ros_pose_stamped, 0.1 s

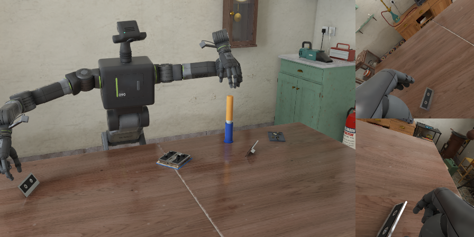R 607 -532 73, 11 29 -95, 94 -34 0, 29, tips 15 17 125, 15 77 126, 6 43 74, -10 40 66, -21 39 60. L 485 393 313, 0 0 -100, -100 -3 0, 96, tips 15 12 123, 21 -106 124, 4 -106 125, -13 -107 122, -28 -104 102. Base. Camera 1865 -276 671, -90 28 -33, 30 95 -2
right_pose: {position: {x: 0.6070, y: -0.5317, z: 0.0726}, orientation: {x: -0.809, y: -0.566, z: -0.129, w: 0.090}}
right_gripper: {position: 0.0287}
right_thumb: {thumb_x: 0.0145, thumb_y: 0.0165, thumb_z: 0.1245}
right_index: {index_x: 0.0152, index_y: 0.0773, index_z: 0.1256}
right_middle: {middle_x: 0.0058, middle_y: 0.0432, middle_z: 0.0739}
right_ring: {ring_x: -0.0100, ring_y: 0.0402, ring_z: 0.0659}
right_little: {little_x: -0.0209, little_y: 0.0393, little_z: 0.0597}
left_pose: {position: {x: 0.4846, y: 0.3934, z: 0.3127}, orientation: {x: 0.718, y: -0.696, z: 0.002, w: 0.001}}
left_gripper: {position: 0.0960}
left_thumb: {thumb_x: 0.0151, thumb_y: 0.0120, thumb_z: 0.1231}
left_index: {index_x: 0.0211, index_y: -0.1057, index_z: 0.1242}
left_middle: {middle_x: 0.0040, middle_y: -0.1062, middle_z: 0.1253}
left_ring: {ring_x: -0.0125, ring_y: -0.1069, ring_z: 0.1215}
left_little: {little_x: -0.0281, little_y: -0.1044, little_z: 0.1022}
base: {forward: 0.0000, left: 0.0000, turn_left: 0.000}

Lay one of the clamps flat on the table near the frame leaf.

right_pose: {position: {x: 0.6070, y: -0.5322, z: 0.0713}, orientation: {x: -0.809, y: -0.566, z: -0.132, w: 0.089}}
right_gripper: {position: 0.0286}
right_thumb: {thumb_x: 0.0146, thumb_y: 0.0166, thumb_z: 0.1245}
right_index: {index_x: 0.0145, index_y: 0.0772, index_z: 0.1255}
right_middle: {middle_x: 0.0057, middle_y: 0.0432, middle_z: 0.0739}
right_ring: {ring_x: -0.0100, ring_y: 0.0403, ring_z: 0.0657}
right_little: {little_x: -0.0208, little_y: 0.0396, little_z: 0.0600}
left_pose: {position: {x: 0.4844, y: 0.3932, z: 0.3128}, orientation: {x: 0.718, y: -0.696, z: 0.002, w: 0.002}}
